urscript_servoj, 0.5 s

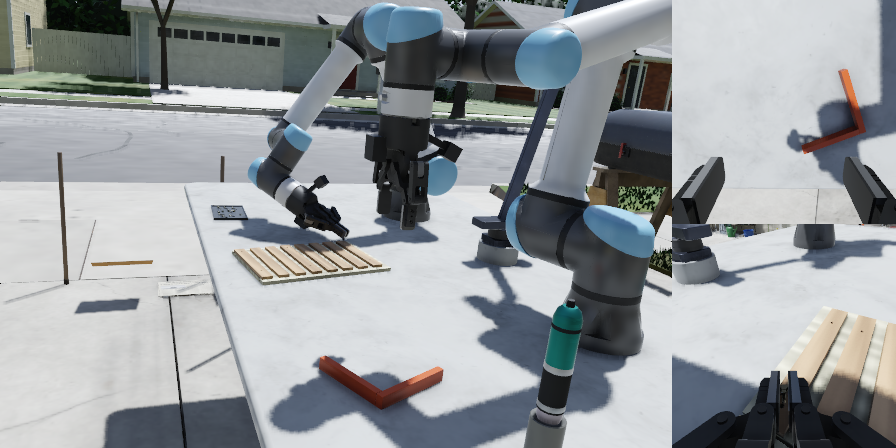R joints -2 26 119 87 47 24, 383 -132 47, -60 70 -38, 77 64 -3, 6. L joints -16 -11 117 106 90 -15, 480 399 231, 0 0 -100, -1 100 0, 85. Camera 846 1185 443, -31 -91 -26, -95 31 7
servoj([-0.0349, 0.4575, 2.0747, 1.5145, 0.8179, 0.4220]) # right
rq_move(237) # right
servoj([-0.2749, -0.1846, 2.0400, 1.8577, 1.5710, -0.2672]) # left
rq_move(1) # left

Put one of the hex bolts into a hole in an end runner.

servoj([-0.0415, 0.4622, 2.0729, 1.4990, 0.8192, 0.4079]) # right
rq_move(254) # right
rq_move(0) # left
